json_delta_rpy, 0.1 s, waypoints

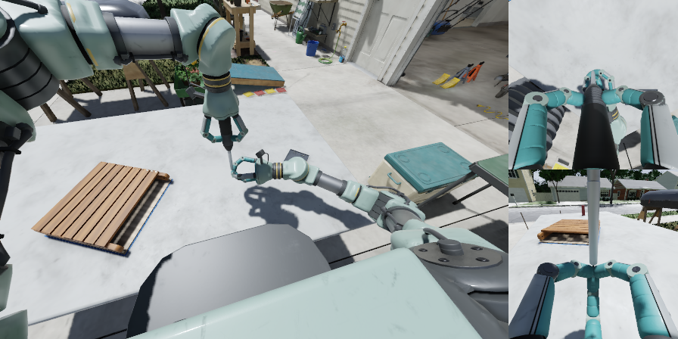R 495 -43 868, 34 93 -14, 79 -36 -50, 0, tips 0 -7 133, 6 4 133, -7 4 132. L 496 -43 1028, 1 0 -100, 98 -22 1, 28, tips 0 22 133, 16 -12 133, -21 -11 133. Base. Head -15 50. Camera 100 -22 1355, 61 -16 -77, -26 -97 0

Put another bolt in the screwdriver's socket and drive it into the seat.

{"right": {"position": {"x": 0.3, "y": -0.5, "z": -1.0}, "rotation": {"roll": -0.2, "pitch": 0.3, "yaw": -0.1}, "grip": 0.04, "thumb": {"thumb_x": 0.0, "thumb_y": -4.4, "thumb_z": 0.2}, "index": {"index_x": 4.6, "index_y": 2.0, "index_z": 0.1}, "middle": {"middle_x": -3.4, "middle_y": 2.2, "middle_z": 0.3}}, "left": {"position": {"x": -0.2, "y": 0.2, "z": 0.7}, "rotation": {"roll": -0.1, "pitch": -0.3, "yaw": -0.4}, "grip": 0.09, "thumb": {"thumb_x": 0.0, "thumb_y": -15.9, "thumb_z": -11.9}, "index": {"index_x": -16.1, "index_y": 11.9, "index_z": -13.0}, "middle": {"middle_x": 15.9, "middle_y": 11.0, "middle_z": -11.0}}, "base": {"forward": -0.1, "left": 0.4, "turn_left": 0.0}, "head": {"pan": 0.1, "tilt": 0.0}}
